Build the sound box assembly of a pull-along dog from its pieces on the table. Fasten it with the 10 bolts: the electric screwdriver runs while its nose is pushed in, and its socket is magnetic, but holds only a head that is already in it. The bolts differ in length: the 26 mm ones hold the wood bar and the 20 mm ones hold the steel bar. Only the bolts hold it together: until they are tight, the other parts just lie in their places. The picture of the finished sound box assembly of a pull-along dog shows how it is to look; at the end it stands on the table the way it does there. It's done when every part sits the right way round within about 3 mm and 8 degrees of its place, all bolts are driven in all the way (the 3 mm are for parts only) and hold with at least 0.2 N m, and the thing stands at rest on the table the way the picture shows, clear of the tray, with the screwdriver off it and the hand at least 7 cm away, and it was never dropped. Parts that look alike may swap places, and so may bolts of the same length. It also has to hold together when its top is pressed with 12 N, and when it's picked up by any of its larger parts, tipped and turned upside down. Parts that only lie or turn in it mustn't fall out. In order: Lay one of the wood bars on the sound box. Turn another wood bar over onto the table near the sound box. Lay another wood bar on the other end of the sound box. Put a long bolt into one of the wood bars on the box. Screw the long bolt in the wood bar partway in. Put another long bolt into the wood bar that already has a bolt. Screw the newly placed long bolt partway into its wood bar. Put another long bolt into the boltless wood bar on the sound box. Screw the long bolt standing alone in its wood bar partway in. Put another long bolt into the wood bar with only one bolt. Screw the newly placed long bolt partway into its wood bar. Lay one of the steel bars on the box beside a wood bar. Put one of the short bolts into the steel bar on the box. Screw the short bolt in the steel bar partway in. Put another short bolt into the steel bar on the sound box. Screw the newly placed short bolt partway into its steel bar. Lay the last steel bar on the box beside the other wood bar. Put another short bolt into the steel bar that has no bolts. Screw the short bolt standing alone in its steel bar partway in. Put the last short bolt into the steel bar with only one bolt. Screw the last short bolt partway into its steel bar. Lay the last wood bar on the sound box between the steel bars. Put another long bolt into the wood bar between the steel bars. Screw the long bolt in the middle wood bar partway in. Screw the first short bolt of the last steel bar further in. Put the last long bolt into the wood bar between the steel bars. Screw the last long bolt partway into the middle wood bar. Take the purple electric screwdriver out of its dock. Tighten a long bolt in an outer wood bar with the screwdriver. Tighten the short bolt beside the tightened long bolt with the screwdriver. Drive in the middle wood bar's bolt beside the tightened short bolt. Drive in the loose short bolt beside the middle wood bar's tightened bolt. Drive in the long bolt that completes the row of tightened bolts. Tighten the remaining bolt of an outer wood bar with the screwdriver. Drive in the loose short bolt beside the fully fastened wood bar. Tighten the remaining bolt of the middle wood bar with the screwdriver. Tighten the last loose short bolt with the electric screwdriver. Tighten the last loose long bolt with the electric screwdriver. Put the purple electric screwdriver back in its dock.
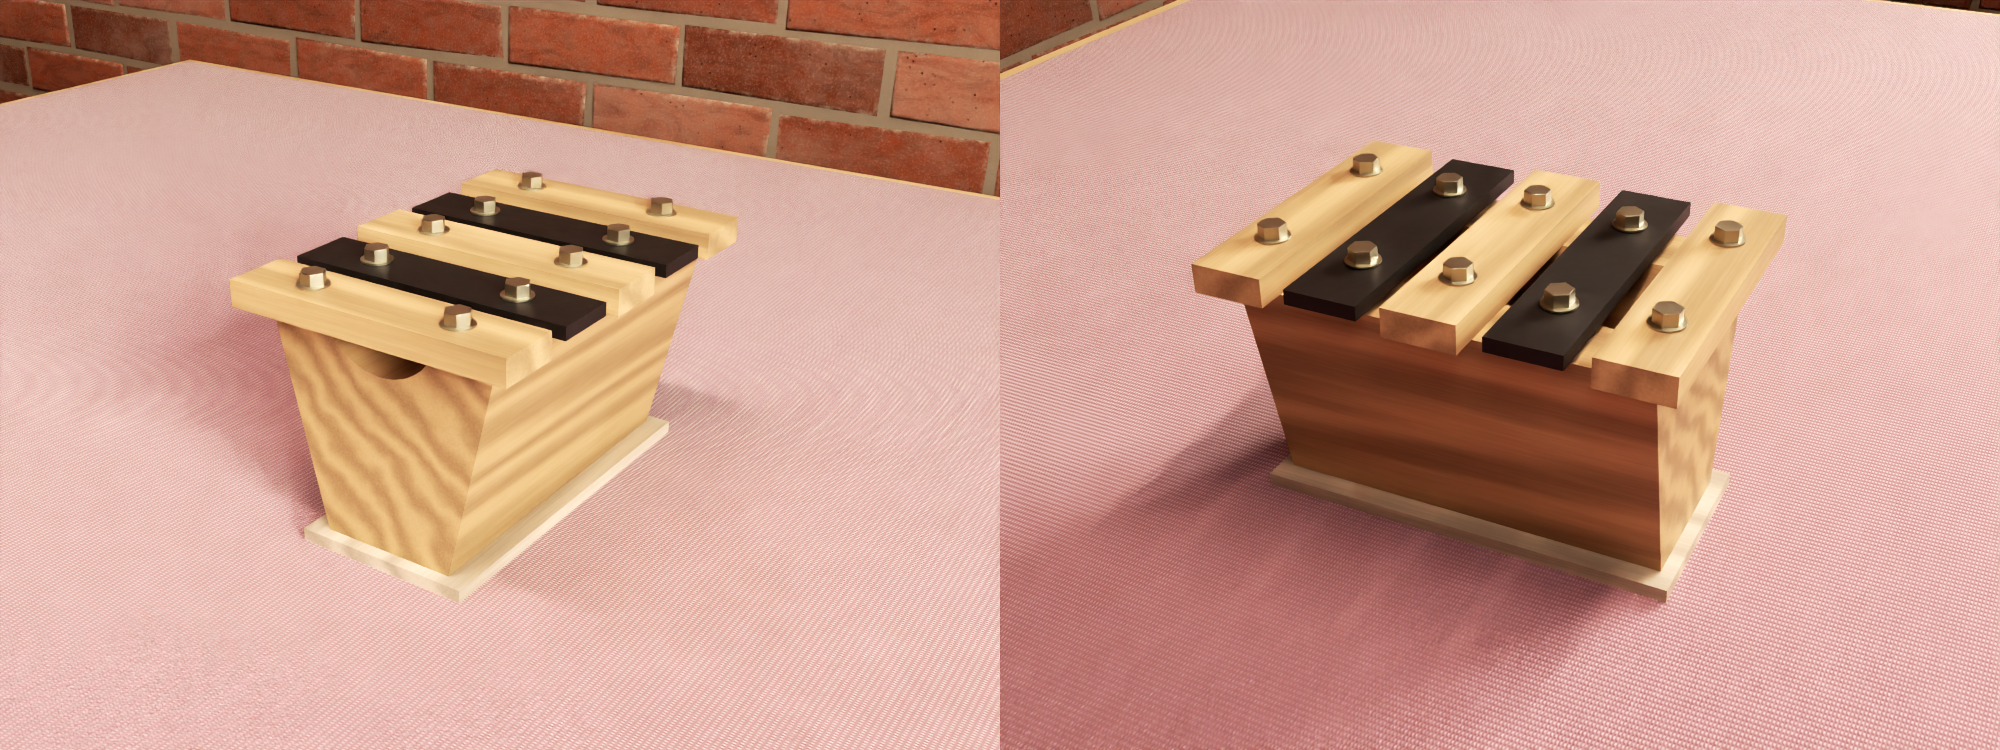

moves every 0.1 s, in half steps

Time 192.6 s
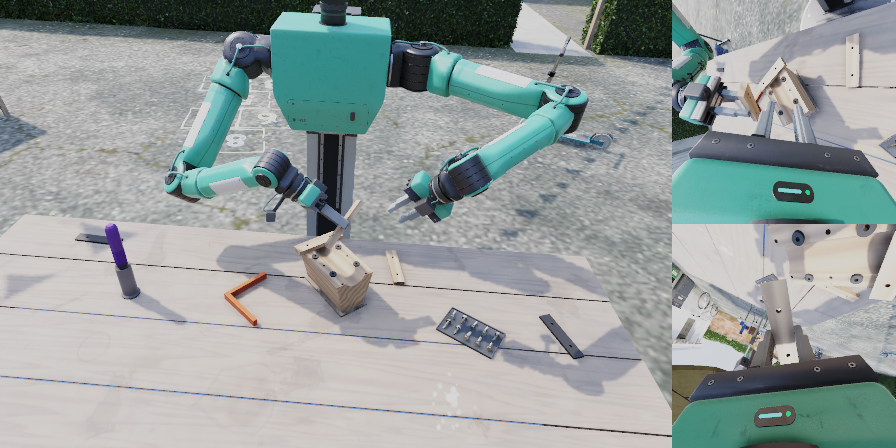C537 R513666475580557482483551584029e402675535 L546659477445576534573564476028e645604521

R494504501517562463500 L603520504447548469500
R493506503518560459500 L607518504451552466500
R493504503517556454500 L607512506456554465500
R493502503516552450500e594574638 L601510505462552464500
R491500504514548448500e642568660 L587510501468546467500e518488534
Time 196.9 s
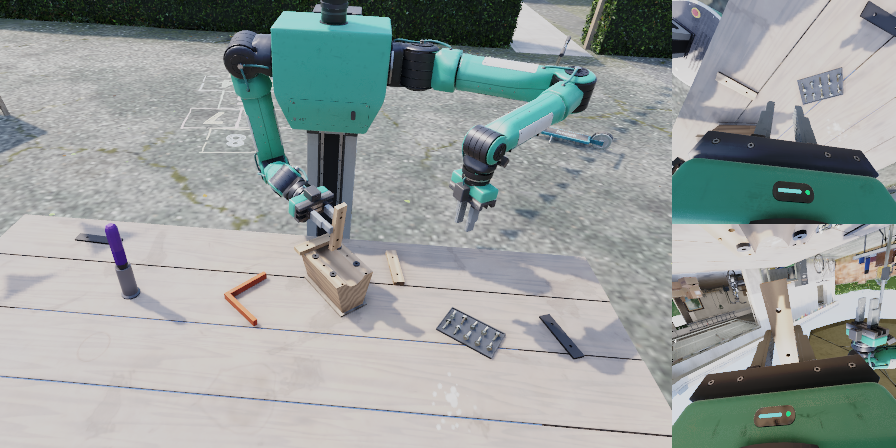C537 R510669475564514425576501565029e456699600 L586665477500600501544501410028e655599538

R510516488504488544500e497506442
R510518488505488546500
R508514491505488538500
R507510495504490531500e488500447
R505508497503490529500e476500444
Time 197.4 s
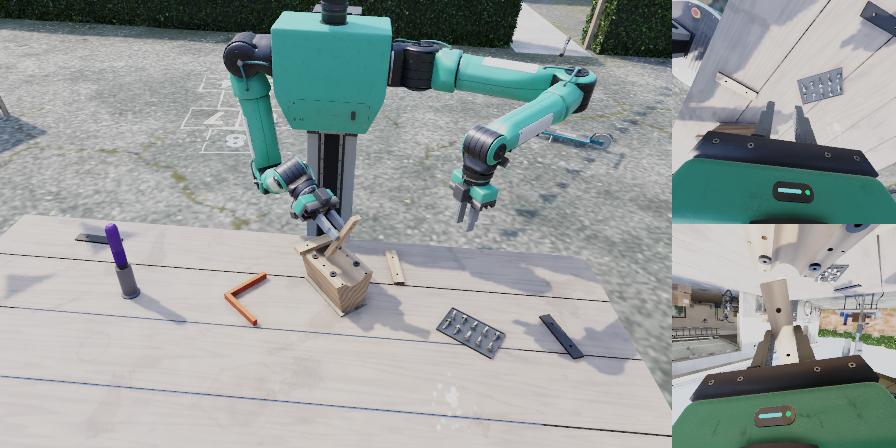C537 R512673472562540432564524573029e454700586 L586665477500600501544501410028e655599538

R507504497503488529500e409500409
R508512491505484540500e384488372
R509524485508476554500
R513524484511468561500e460454356
R513520486513464561500
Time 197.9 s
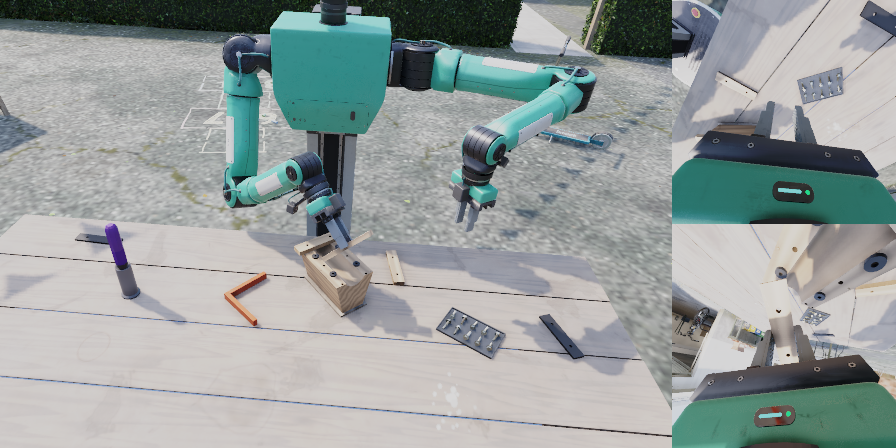C537 R516678468549570448532542585029e436694555 L586665477500600501544501410028e655599538

R511520486515460560500e487434365
R513520486518456556500e480414358
R509518487520454553500e473394356
R506516489523454549500e481380366
R506516491526454546500e501384388
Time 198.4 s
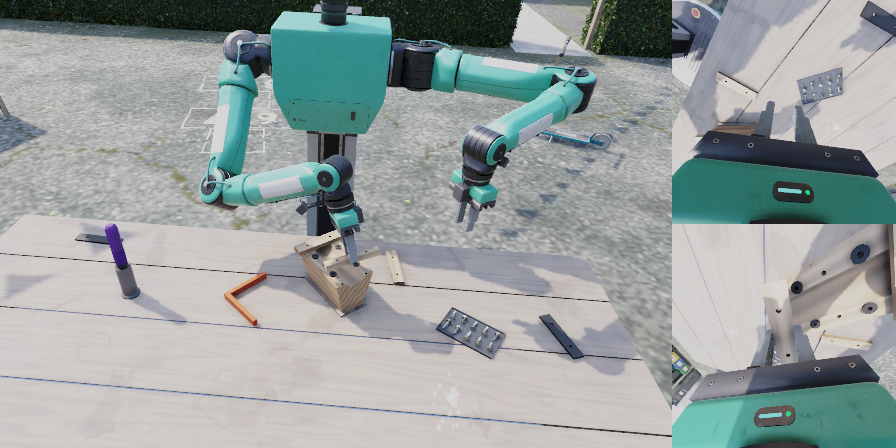C537 R519684464521595478474527593029e430670518 L586665477500600501544501410028e655599538

R506514491527454538500e519394412
R505516493523460529500e530420441
R505518493518470522500
R503522496511480516500
R502524498506488509500
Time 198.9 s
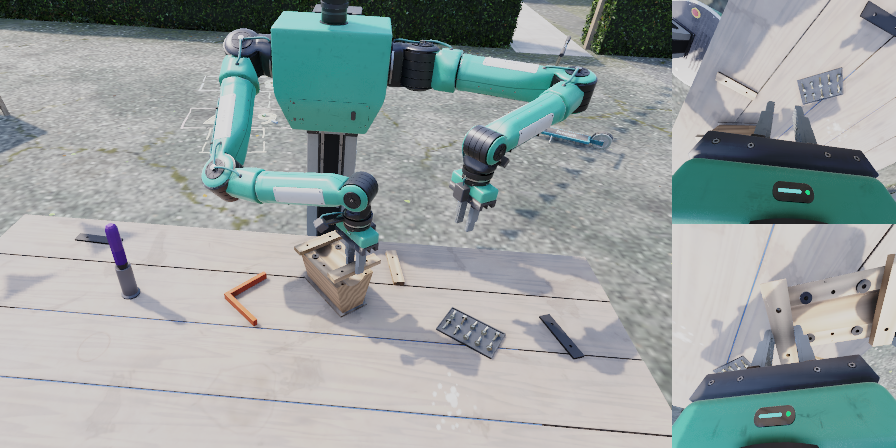C537 R520690462501600499445502583029e437652504 L586665477500600501544501410028e655598538

R498526502
R497524504
R497516504
hold
R500498502 L500498502
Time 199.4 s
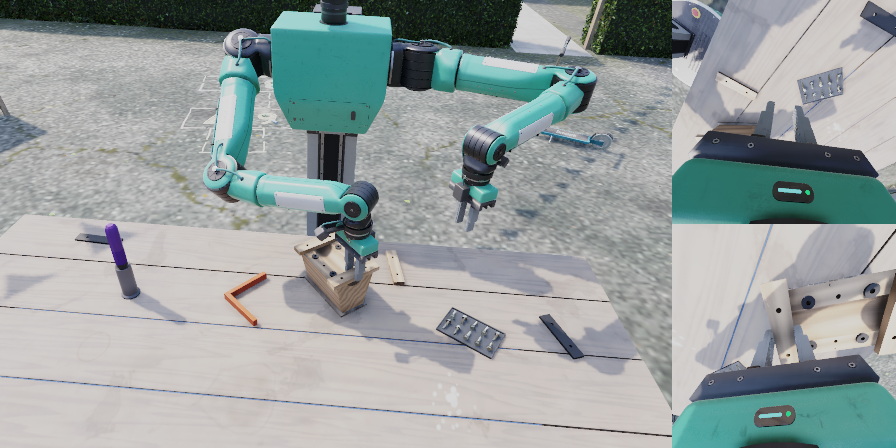C537 R520695462501600500444501583029e438653505 L586665477500600501544501410028e655598538

hold
hold
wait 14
R498500502
R498504502500498502500
R498508502
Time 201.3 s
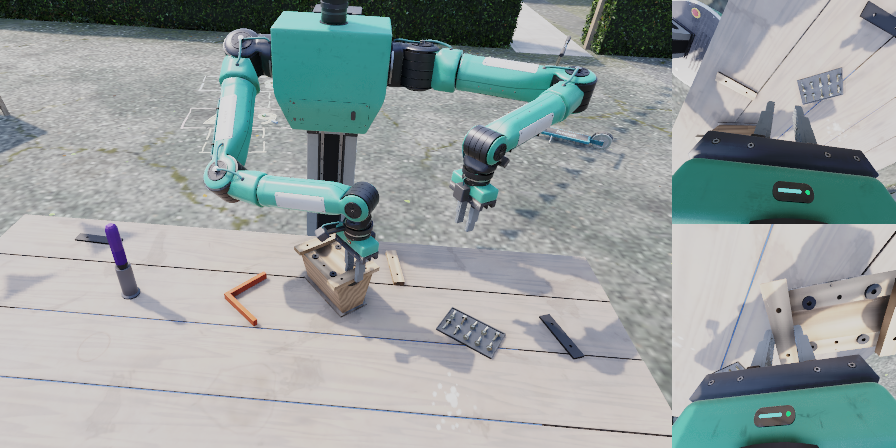C537 R520695462500600499443500582029e438653505 L586665477500600501544501410028e655598538

R500508502
R500508502
R498506502
R498506502
hold
